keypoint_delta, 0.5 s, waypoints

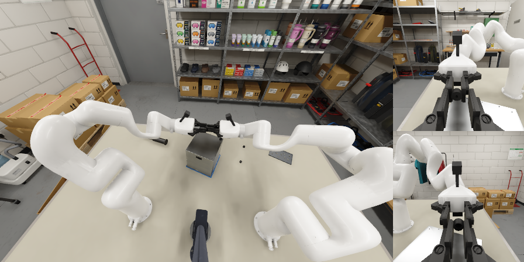R 82 529 517, -99 0 11, 11 0 99, 15. L 32 528 520, 99 0 -11, -11 0 -99, 31. Camera 1568, 0 73 68, 100 0 0

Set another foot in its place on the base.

R500498500500502505498502493 L454500505501499505500499496
